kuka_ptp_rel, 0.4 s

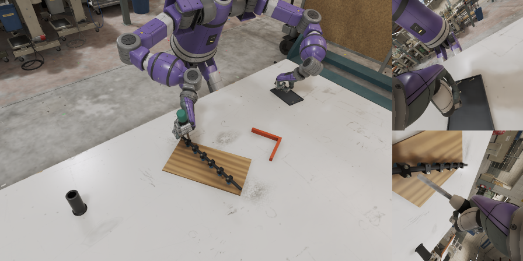R joints 91 76 -74 110 15 -77 3, 529 -511 924, 6 -93 -36, 94 17 -29, 0, tips 35 64 103, 20 37 68, 6 36 68, -9 34 61. L joints 103 44 -94 88 112 -91 -119, 413 188 777, -2 -1 -100, 94 33 -2, 0, tips 18 -41 106, 19 -54 107, 7 -45 63, -10 -43 56. Torso joints 370. Base. Camera 1149 -800 1596, -61 39 -69, 53 85 1

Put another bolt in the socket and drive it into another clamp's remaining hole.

L: PTP_REL {A1 0.47, A2 -1.13, A3 0.83, A4 -1.01, A5 1.80, A6 -0.40, A7 3.88}
